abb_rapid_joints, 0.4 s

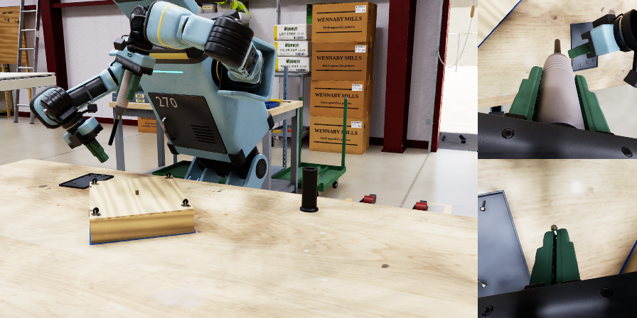R joints 87 29 -66 105 99 -96 56, 378 -63 847, -47 30 -83, -18 89 42, 2. L joints 133 34 -76 130 100 -84 98, 372 54 1049, 18 -29 -94, -4 -96 29, 33. Torso joints 378. Base. Camera 1254 1145 1168, -77 -60 -22, -61 79 -1
T_ROB_R: MoveAbsJ [87.5,29.4,-65.6,105.4,98.8,-96.3,56.1], vmax, fine, tool0;
T_ROB_R: g_MoveTo 1.6;
T_ROB_L: MoveAbsJ [132.6,34.5,-75.6,129.6,99.9,-83.7,97.8], vmax, fine, tool0;
T_ROB_L: g_MoveTo 33.2;
Set_torso [377.9];
Set_base [0.0,0.0,0.0];

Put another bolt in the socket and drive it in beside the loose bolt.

T_ROB_R: MoveAbsJ [86.6,29.0,-64.1,103.1,101.8,-93.7,70.5], vmax, fine, tool0;
T_ROB_R: g_MoveTo 0.0;
T_ROB_L: MoveAbsJ [132.7,34.5,-75.5,129.6,99.9,-83.8,97.8], vmax, fine, tool0;
T_ROB_L: g_MoveTo 0.6;
